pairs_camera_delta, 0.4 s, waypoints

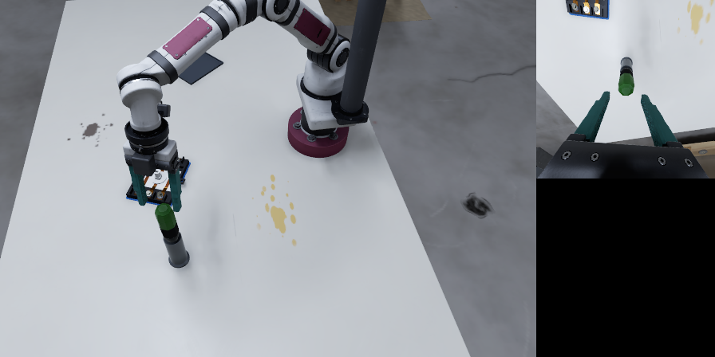R -205 44 818, -4 75 66, 98 17 -13, 57. Camera 1661, 1 -62 -78

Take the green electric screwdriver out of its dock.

position x=-1 y=+40 z=+49 rotation rx=+0.1 ry=+0.4 rz=+0.2 grip=-10
